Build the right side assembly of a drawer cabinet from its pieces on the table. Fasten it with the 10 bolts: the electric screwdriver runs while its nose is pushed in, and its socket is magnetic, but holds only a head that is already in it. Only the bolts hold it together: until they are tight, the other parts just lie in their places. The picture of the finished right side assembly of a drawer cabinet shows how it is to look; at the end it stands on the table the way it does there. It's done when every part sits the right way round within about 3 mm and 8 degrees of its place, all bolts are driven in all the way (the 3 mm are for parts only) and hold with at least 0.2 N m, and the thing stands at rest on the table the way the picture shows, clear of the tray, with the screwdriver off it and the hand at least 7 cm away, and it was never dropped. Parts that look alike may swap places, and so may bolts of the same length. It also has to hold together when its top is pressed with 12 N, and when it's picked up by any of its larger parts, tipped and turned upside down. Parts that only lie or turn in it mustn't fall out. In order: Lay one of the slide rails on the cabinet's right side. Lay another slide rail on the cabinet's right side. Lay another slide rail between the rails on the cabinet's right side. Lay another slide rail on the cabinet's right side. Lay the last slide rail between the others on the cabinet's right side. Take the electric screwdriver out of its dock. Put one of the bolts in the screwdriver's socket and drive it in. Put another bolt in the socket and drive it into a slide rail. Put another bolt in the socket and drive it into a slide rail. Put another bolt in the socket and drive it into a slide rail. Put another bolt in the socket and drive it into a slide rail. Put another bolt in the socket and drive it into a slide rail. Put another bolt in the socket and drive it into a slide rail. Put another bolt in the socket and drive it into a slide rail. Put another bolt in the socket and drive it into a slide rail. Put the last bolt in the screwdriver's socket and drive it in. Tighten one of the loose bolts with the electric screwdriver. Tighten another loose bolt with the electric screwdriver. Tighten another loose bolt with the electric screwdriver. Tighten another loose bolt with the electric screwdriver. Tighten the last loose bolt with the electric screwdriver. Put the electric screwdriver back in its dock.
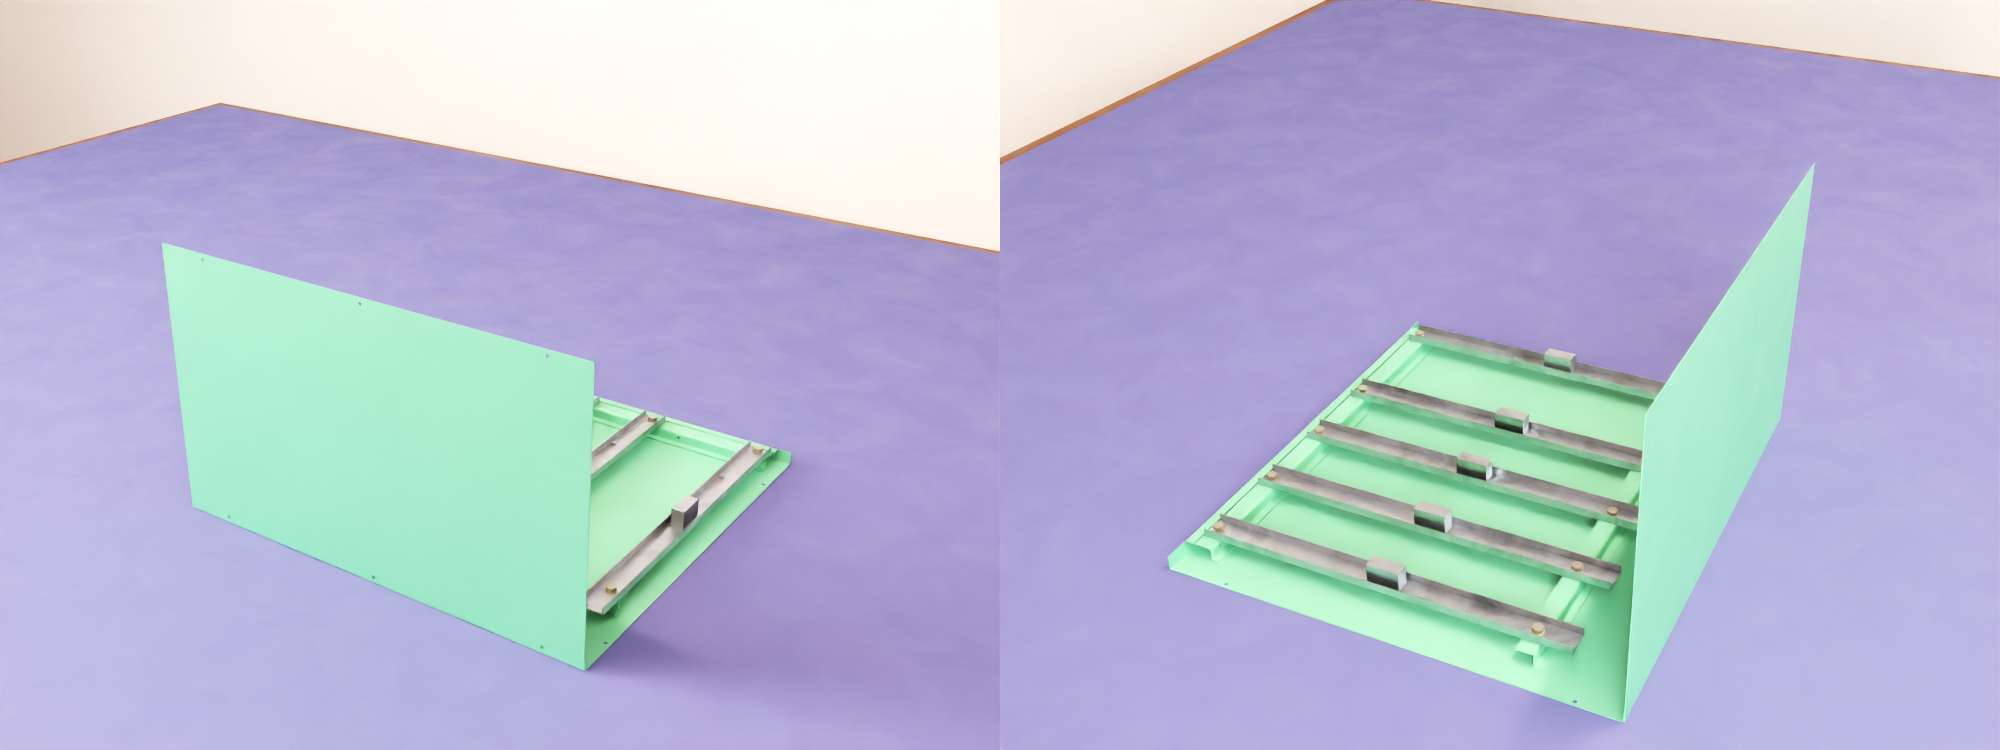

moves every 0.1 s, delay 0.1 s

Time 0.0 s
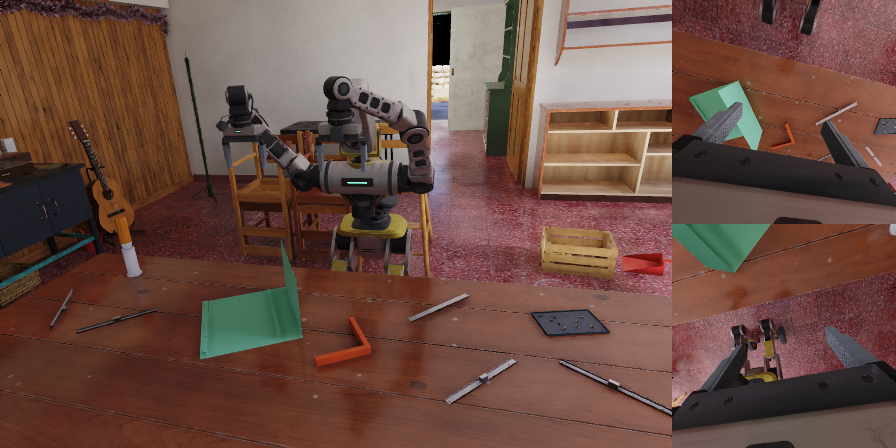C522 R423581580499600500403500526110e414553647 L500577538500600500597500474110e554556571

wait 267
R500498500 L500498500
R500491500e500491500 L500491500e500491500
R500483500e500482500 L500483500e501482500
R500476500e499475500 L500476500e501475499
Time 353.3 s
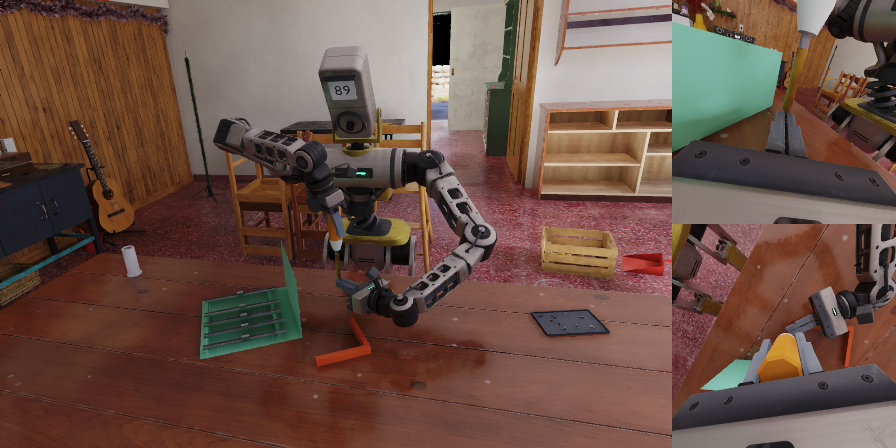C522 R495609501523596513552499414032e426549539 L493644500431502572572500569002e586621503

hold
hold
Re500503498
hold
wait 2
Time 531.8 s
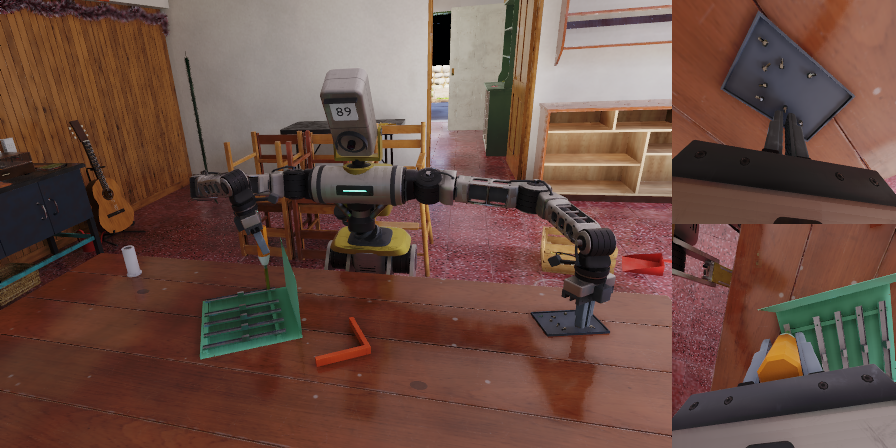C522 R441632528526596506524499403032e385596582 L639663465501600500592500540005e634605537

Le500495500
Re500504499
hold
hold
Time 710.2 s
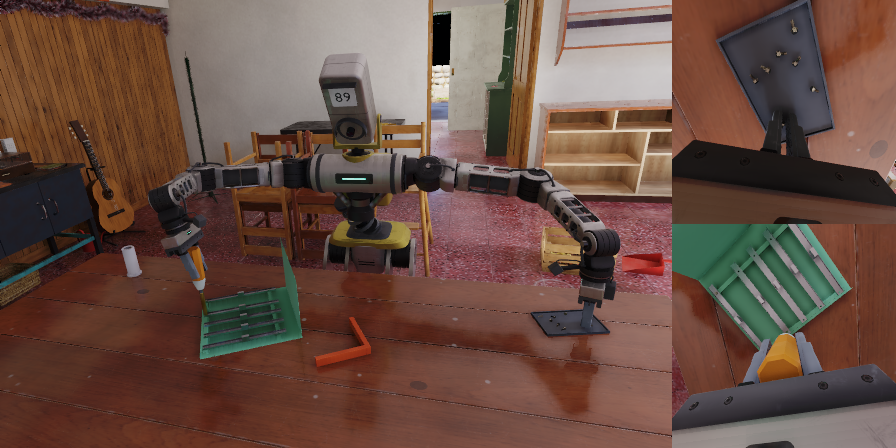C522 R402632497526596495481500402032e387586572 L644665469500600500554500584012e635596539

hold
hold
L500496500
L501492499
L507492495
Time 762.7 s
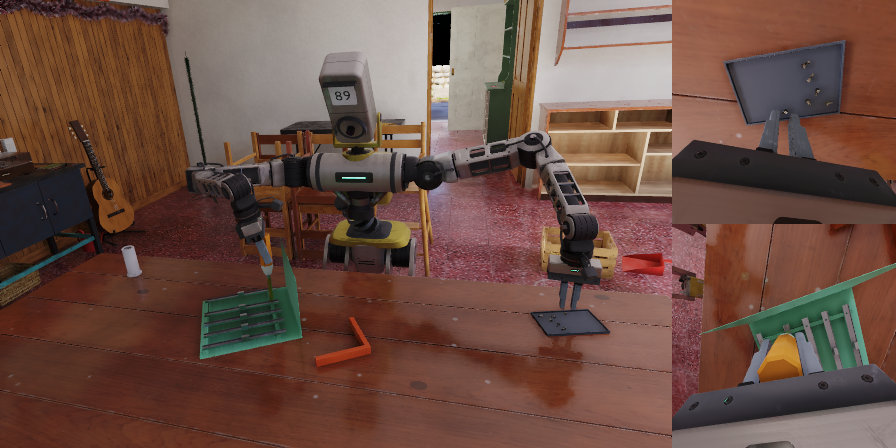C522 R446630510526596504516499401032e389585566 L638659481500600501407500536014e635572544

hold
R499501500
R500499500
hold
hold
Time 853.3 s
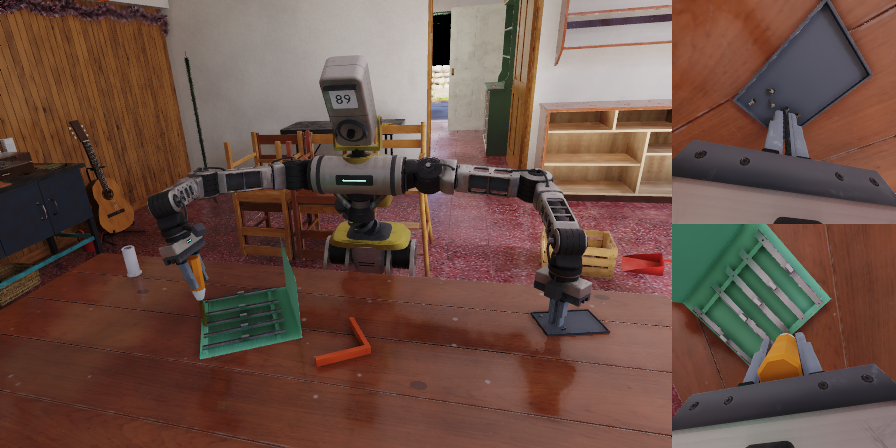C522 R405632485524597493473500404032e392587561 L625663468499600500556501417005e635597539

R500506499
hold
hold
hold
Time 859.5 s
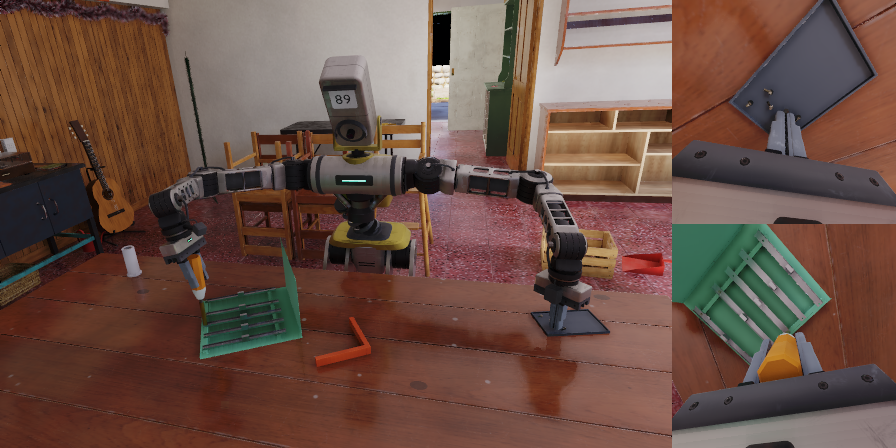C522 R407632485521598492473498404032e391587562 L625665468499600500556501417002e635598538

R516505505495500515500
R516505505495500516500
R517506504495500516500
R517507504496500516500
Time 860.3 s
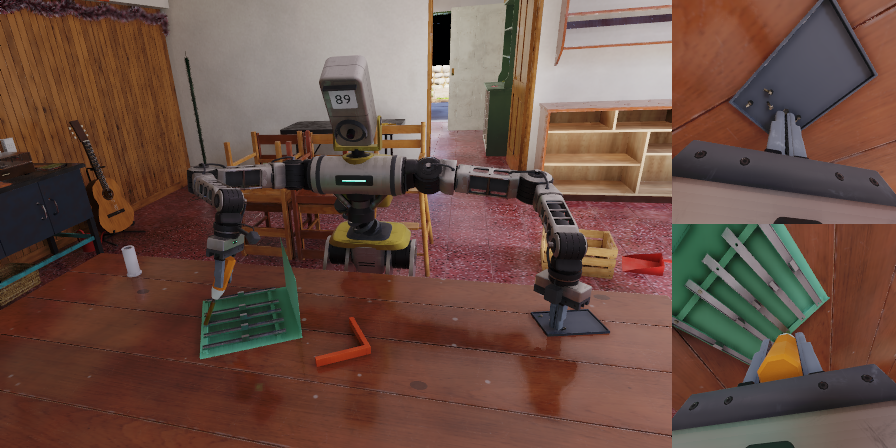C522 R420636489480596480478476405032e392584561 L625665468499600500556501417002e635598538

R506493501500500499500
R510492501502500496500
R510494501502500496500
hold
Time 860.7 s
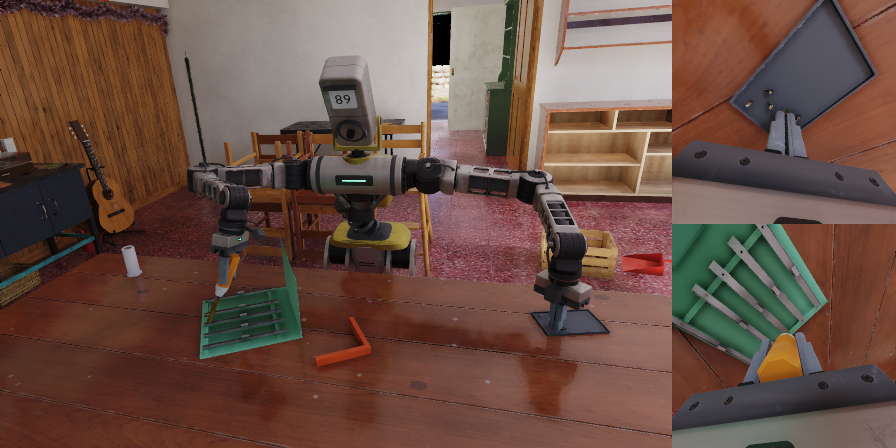C522 R422633489482596480478477405032e393583560 L625665468499600500556501417002e635598538

hold
hold
hold
hold
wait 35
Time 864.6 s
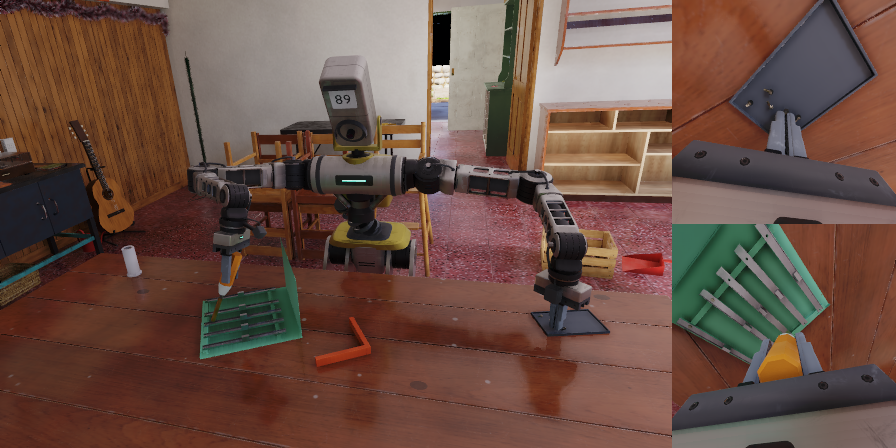C522 R423633489483597481478478405032e393583560 L625665468499600500556501417002e635598538

hold
hold
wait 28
L500499500
L500496500
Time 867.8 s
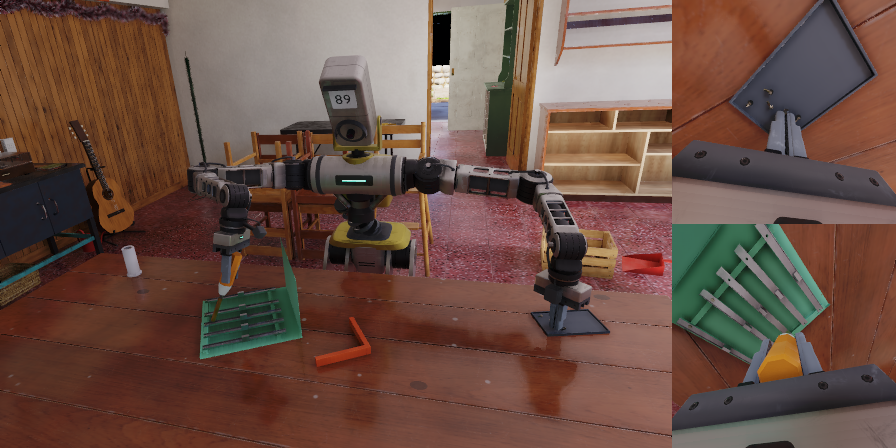C522 R423633489483597481478478405032e393583560 L625665468499600500556501417002e635598538

L498491500500501500500
L492486502500504500500
L484485504500511500500
L476488505500521500500
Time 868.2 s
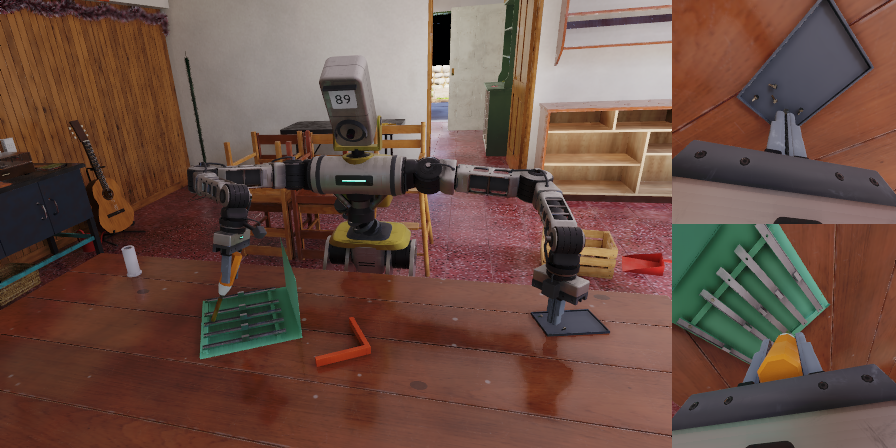C522 R423633489483597481478478405032e393583560 L623661468499600500552500415002e635597539

L471492506500529500500
L468494507500534500500
L468495508500536500500
L468496507501537500500
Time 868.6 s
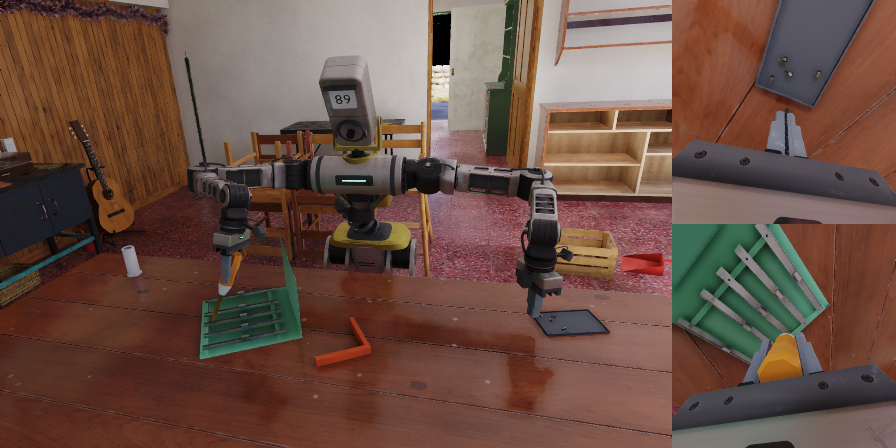C522 R423633489483597481478478405032e393583560 L610657471500600500510500400002e635596539

L468497507501537501500
L468497507500537501500
L468497507500537500500
L468497506500536500500
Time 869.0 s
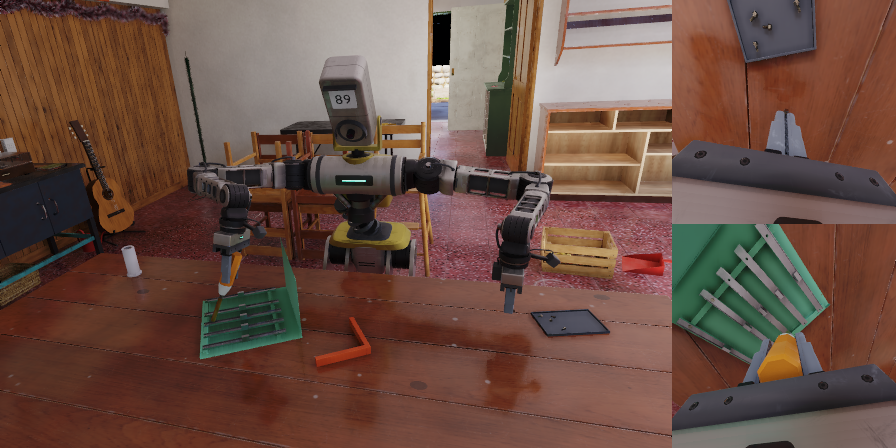C522 R423633489483597481478478405032e393583560 L596656474499600501456500410002e634598536

L467498506500536501500
L467498507500537501500
L468498507500537500500
L469499507500537500500
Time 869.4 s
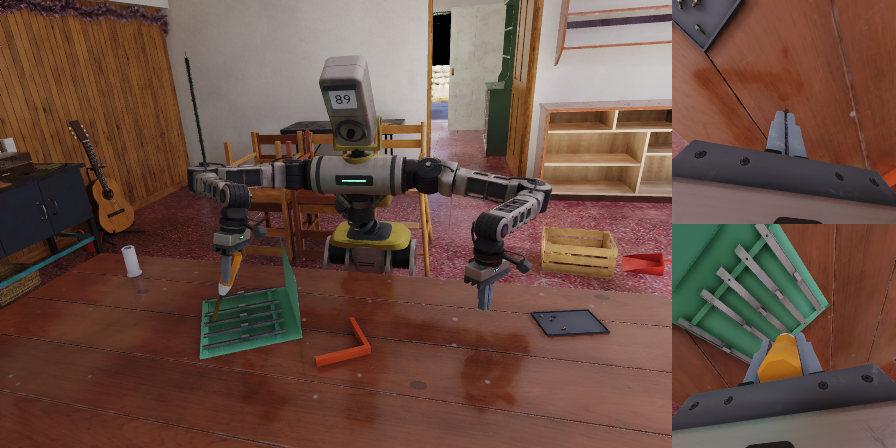C522 R423633489483597481478478405032e393583560 L582655477499600501415500447002e631602531

R500496500 L469499507500536500500e489507484
R500491500 L468499506500536500500
R504487495500499499500 L468498506500537500500
R511484484501497498500 L468499507500537501500
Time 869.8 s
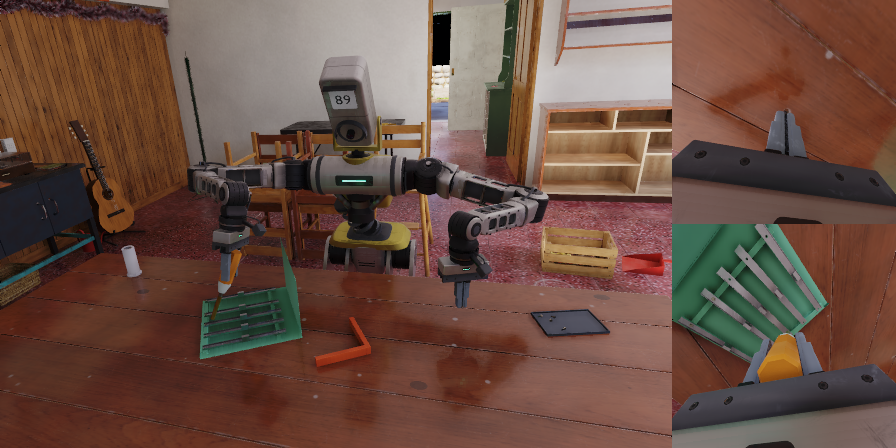C522 R424630488484597481478478405032e393582559 L567654480500600501400500506002e624607522

R519483474501494497500 L468499507500537501500
R525483468501491496500 L468499506500537500500
R529484467501490496500e525490469 L468498506500536500500
R533485467502489495500 L468499507500536500500
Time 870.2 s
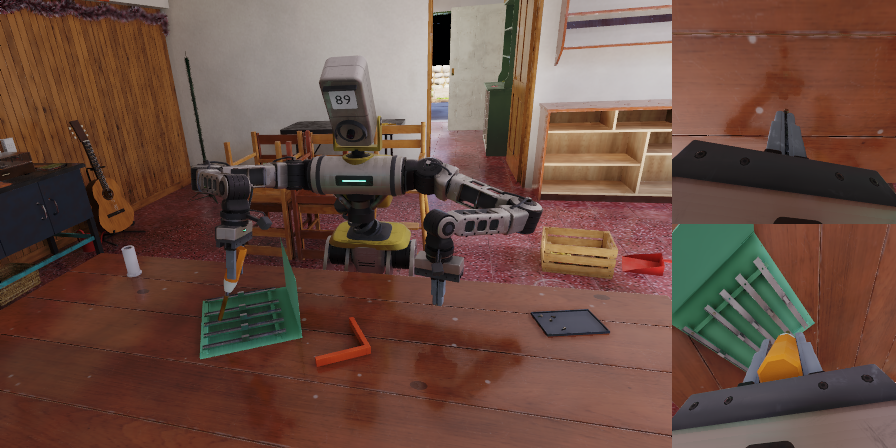C522 R432624478491598482487481403032e399580551 L555653483500600501415500552002e619610517

R536485469502489495500 L468499507500537500500
R537486472502489495500 L468500507500537500500
R539485476502489495500 L468500507500537501500
R542484481502489495500 L468499507500537501500
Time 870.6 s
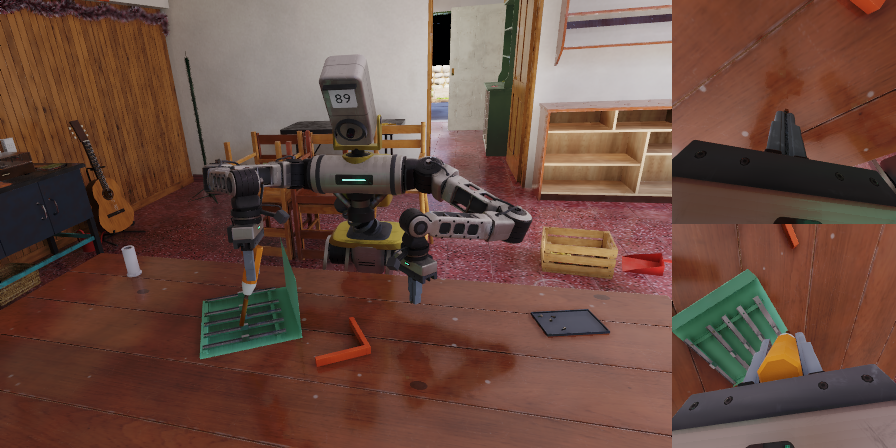C522 R448618464501599485502485401032e413577537 L541653486501600501455500589002e609612509

R545484489503489496500 L467499507500536505500
R546485498503490496500 L464499507499536512500
R545487508503490496500 L463499509501537521500
R542488518503489496500 L461499511506537530500
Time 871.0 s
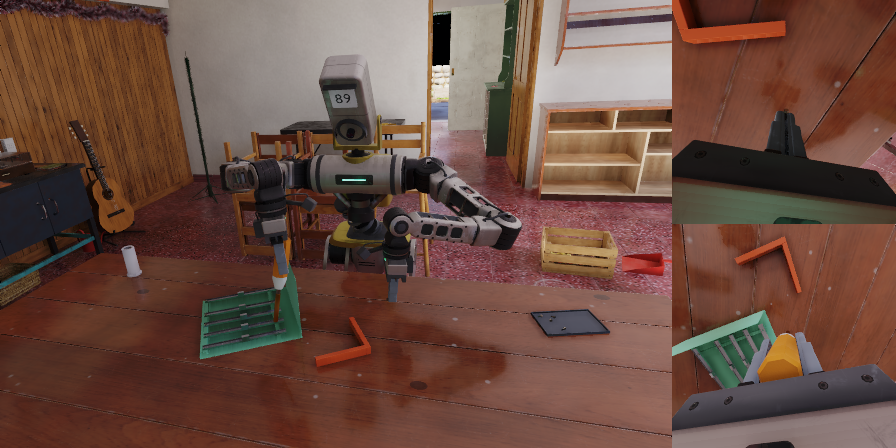C522 R467612461509599491516489402032e428575529 L526653489489599502509499600002e600614504

R539488527504489496500 L461497513511536534500
R535489534504490496500 L462495514516534534500
R531491539504490496500 L463494514519530533500
R526494542505490496500 L465493513522522531500
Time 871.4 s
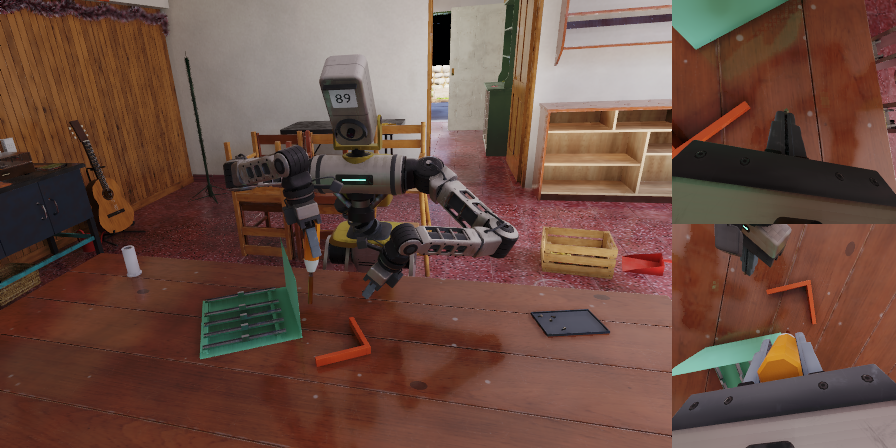C522 R485607475517599499533493406032e430573528 L507651495450576541562499578002e597624507

R522496544505489496500 L468492511523514528500
R519496545505489496500 L473492509524506526500
R515497542505491497500 L480494506521501522500
R511499536505492498500 L488496504515500515500
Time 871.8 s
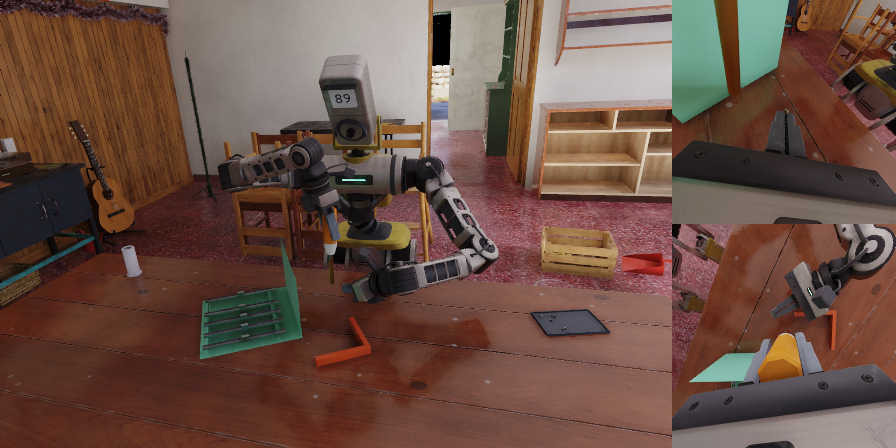C522 R494606494521597508547497412032e426574530 L496648499435534567572500570002e586635509

R507502526504495498500 L494497502509500508500
R503504514502497499500 L497498501
R501504505
R500502501 L499500500
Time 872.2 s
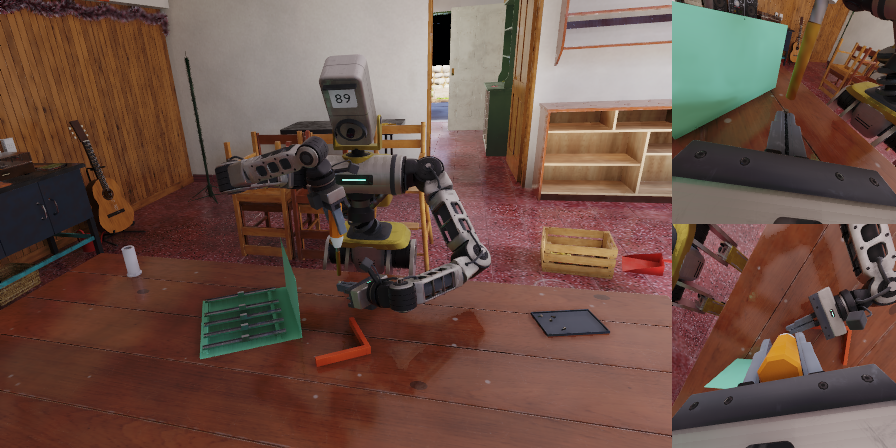C522 R496607501522597513552500415032e425576530 L494647500433524570572500570002e584638510

R500501500 L500500500500500500500
L500500500
hold
hold
hold
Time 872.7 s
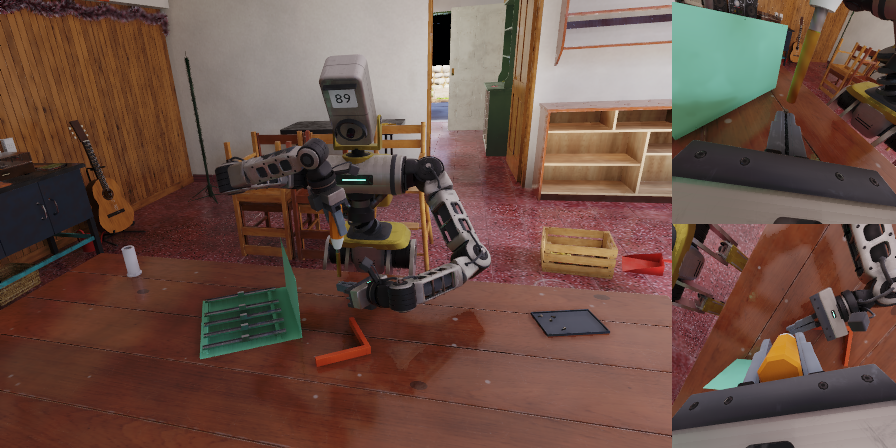C522 R496608501522597513552500414032e424576530 L494647500433524570572500570002e584638510

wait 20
R499501500
R499502500
hold
R500500500
R500501500
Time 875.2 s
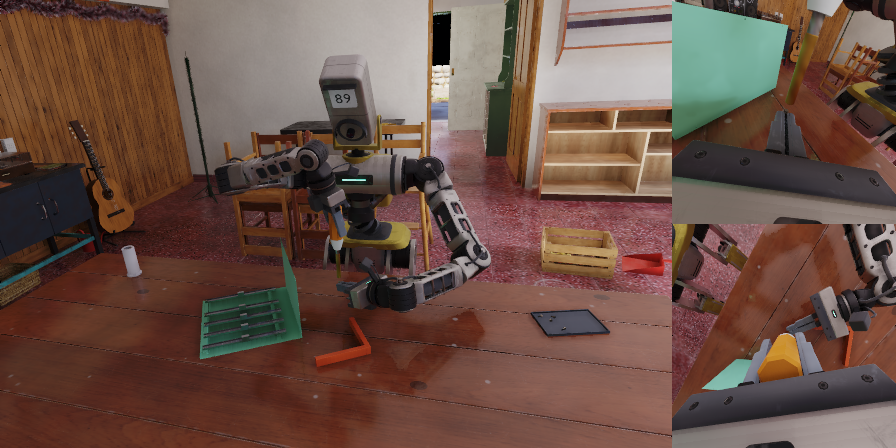C522 R496609501522597513552500415032e424576530 L494647500433524570572500570002e584638510

R500502500
hold
R500500500
R500501500
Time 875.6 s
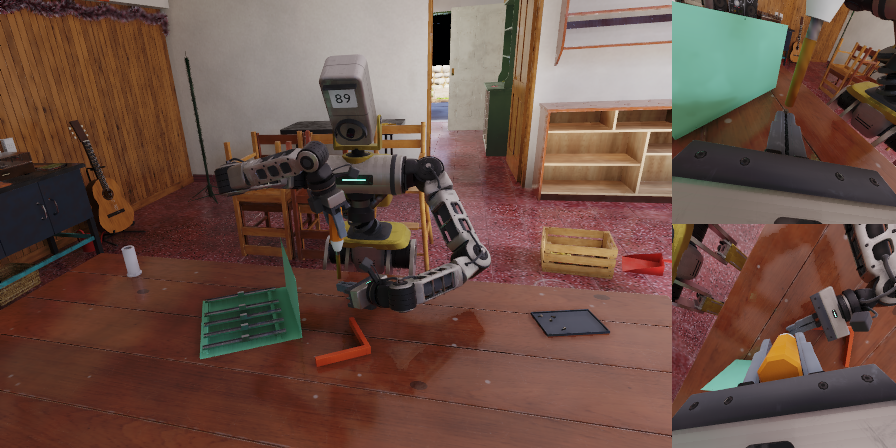C522 R496610501522597513552500414032e424577530 L494647500433524570572500570002e584638510

hold
R499501500
R499501500
R500501500
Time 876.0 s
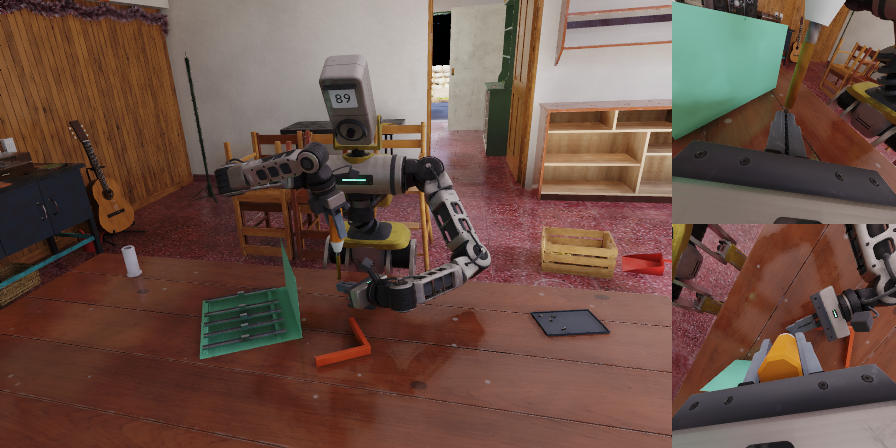C522 R496610501522597513552500414032e424577530 L494647500433524570572500570002e584638510

R500501500
R500501500
hold
R500501500
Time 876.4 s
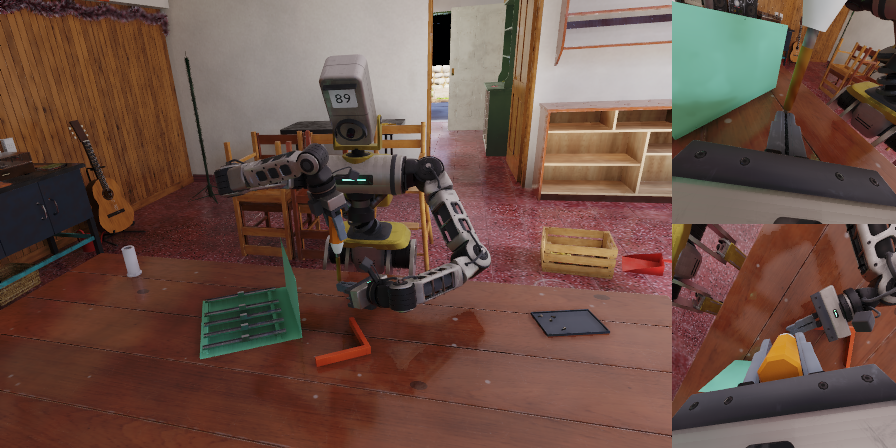C522 R496611501522597513552500414032e424578530 L494647500433524570572500570002e584638510

R500501500
hold
R500501500 L500499500
hold
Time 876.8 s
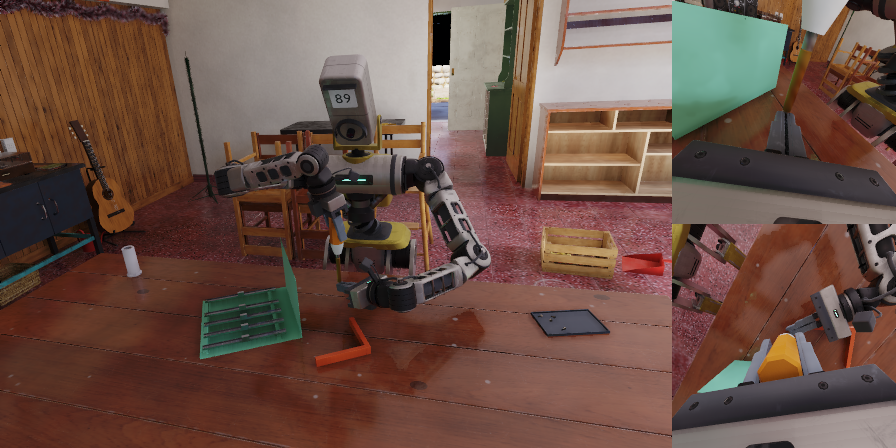C522 R496612501522597513552500414032e424578530 L494647500433524570572500570002e584638510

R500501500
R499501500
R499502500
R500499500 L500499500500500500500
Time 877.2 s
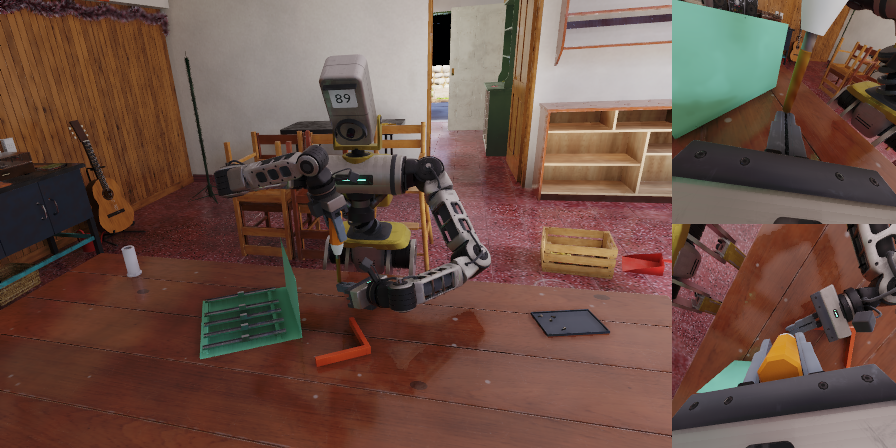C522 R496612501522597513552499414032e423578530 L494648500433525570572500570002e584638510

hold
hold
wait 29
R501500501
hold
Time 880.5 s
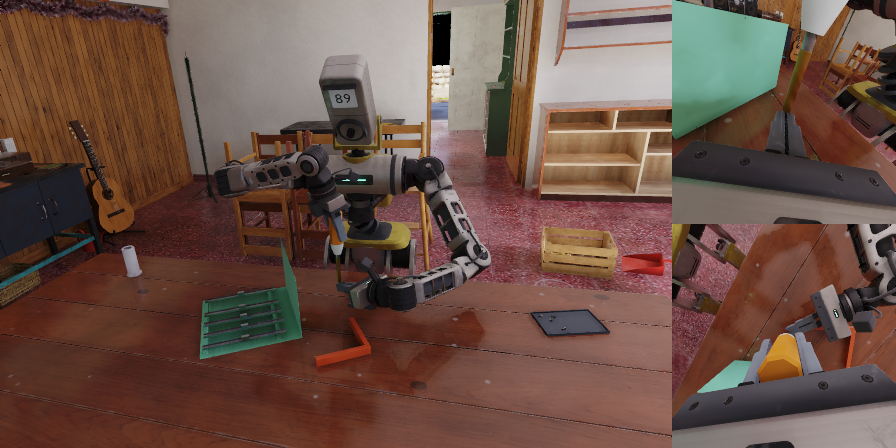C522 R496612501522597513552500414032e424578530 L494647500433525570572500570002e584638510

hold
R501500500
hold
hold
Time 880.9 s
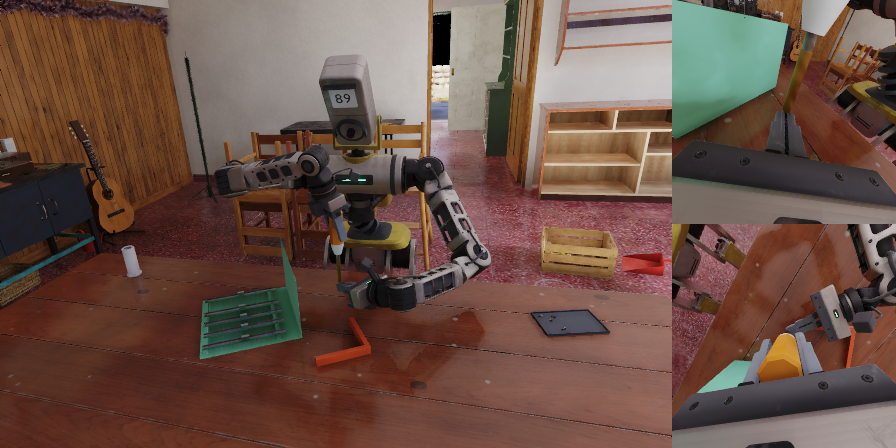C522 R496612501522597513552500414032e424578530 L494647500433525570572500569002e584638510

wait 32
R500501500
R499504500
R499505500
R500506500
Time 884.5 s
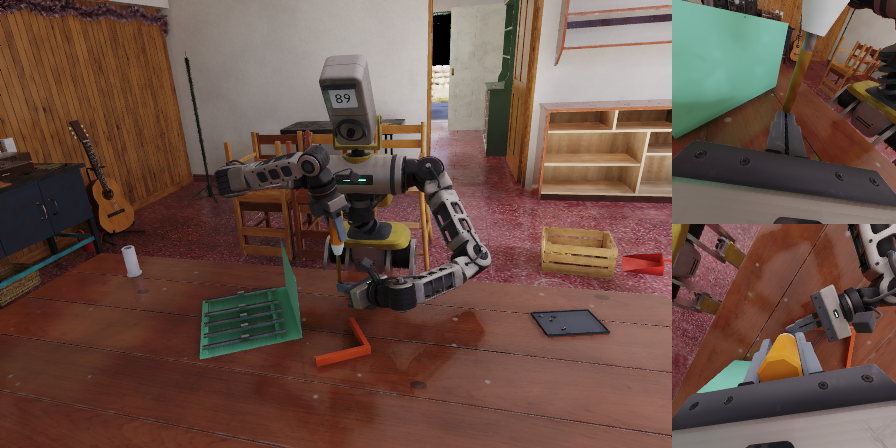C522 R496613501522597513552500415032e424578530 L494648500433525570572499570002e584638510

R500505500
hold
hold
R500502499
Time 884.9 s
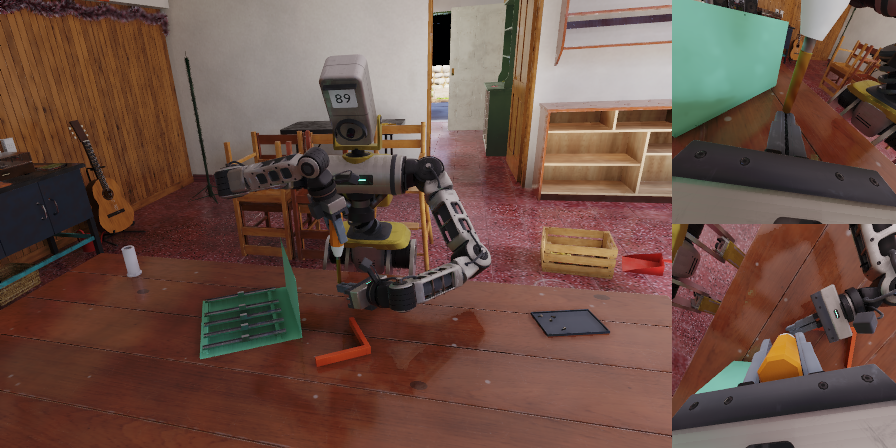C522 R496614501522597513552500415032e423579530 L494648500433525570572499570002e584638510

R500500499
R500497500
R500496500
hold
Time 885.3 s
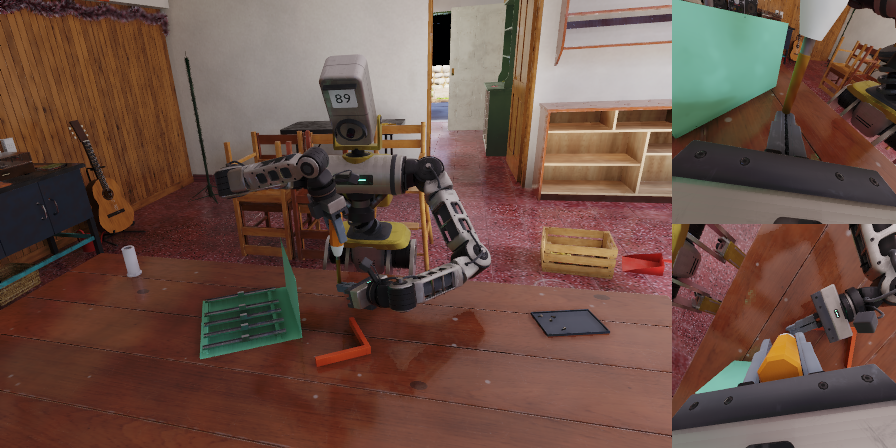C522 R496613501522597513552500415032e424578530 L494647500433525570572500569002e584638510

hold
R500499500
hold
hold
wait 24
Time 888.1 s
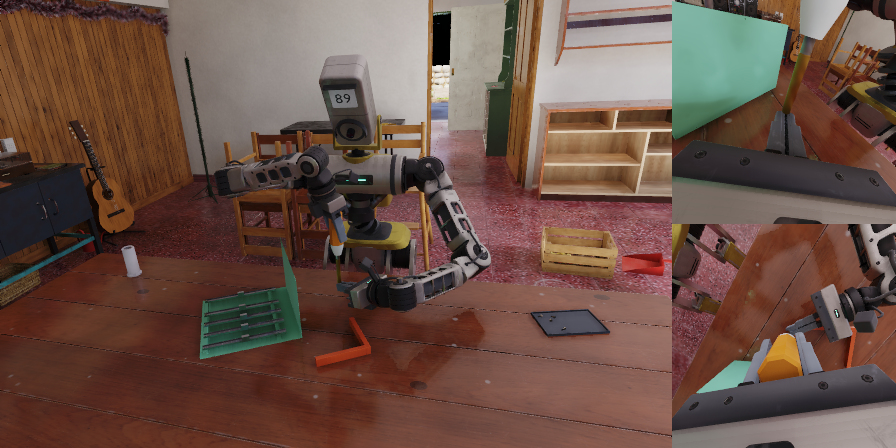C522 R496613501522597513552500415032e424578530 L494647500433524570572500570002e584638510

hold
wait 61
L500501500500500500514
L500501500500500500512
hold
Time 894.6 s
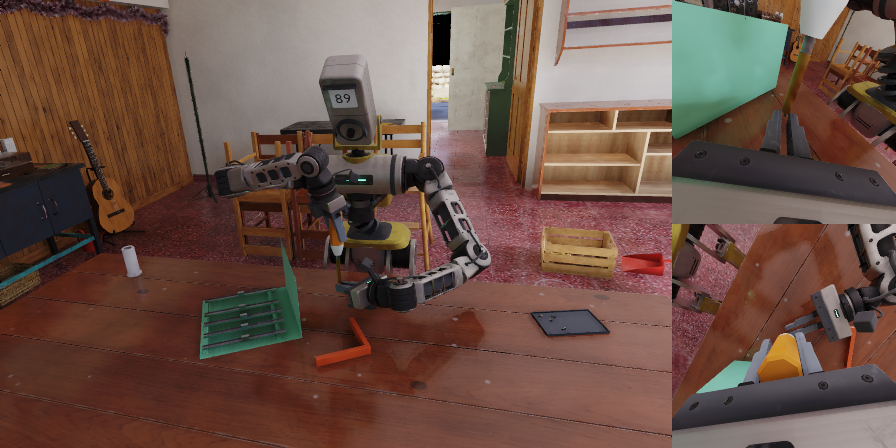C522 R496613501522597513552500414032e424578530 L494647500433524570572499570014e584638510

hold
R500497500 L501499499
R500492500 L504498496
R499486495 L506498494498500499500
R496484482500502500500 L508500495495500495500
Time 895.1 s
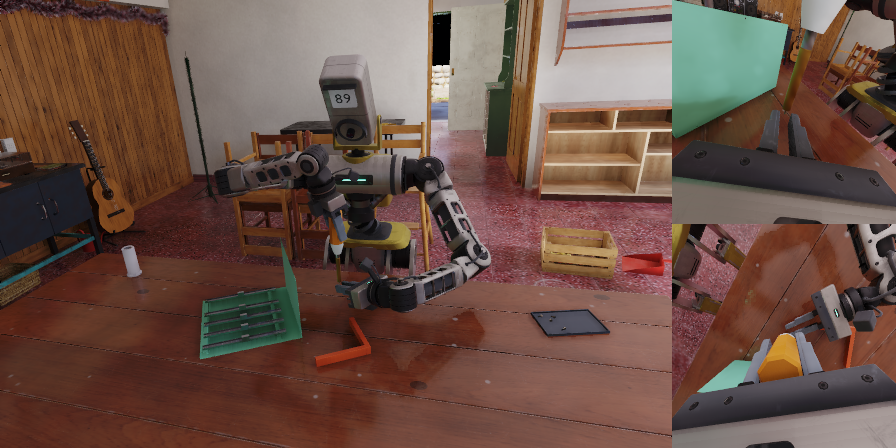C522 R496611501522597513552500414032e424578530 L494647499433524570572499570014e584637510

R492485468500504500500 L512502496490500490500
R487488458500506500500 L519505494483500484500
R484492453499507500500 L527506491478498478503
R480496451499508500500 L533506488477493474500
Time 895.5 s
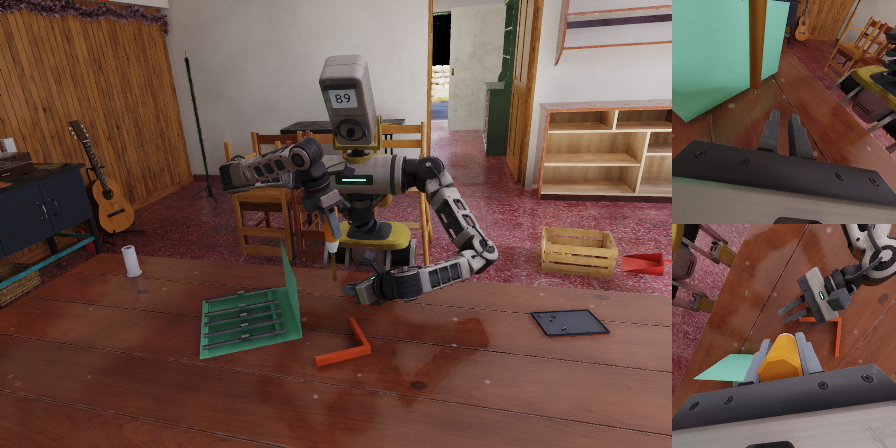C522 R492605489523597512547500412032e429574528 L500648497437544565572500570014e589632508

R475498454499509500500 L537506486477485472500
R469501459500509500500 L538506485478476470495
R462505470500509501500 L539504486481469469500
R457510489499508501500 L540503486486466467500
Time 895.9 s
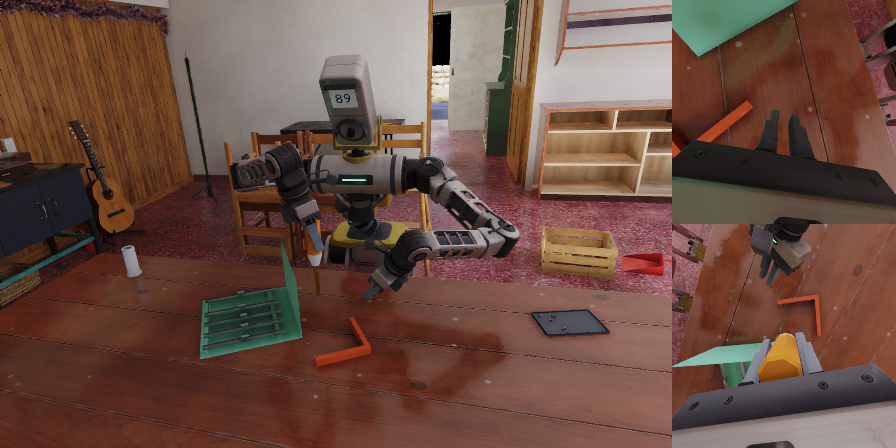C522 R482604469524597510536500407032e437573526 L515651491455584531555499584012e602620507

R455513508499508500500 L541503487490464468500
R459514525500509500500 L540502490495463472500
R467513535500509500500 L539501492499463480500
R473513541500508500500 L537500493501463489500
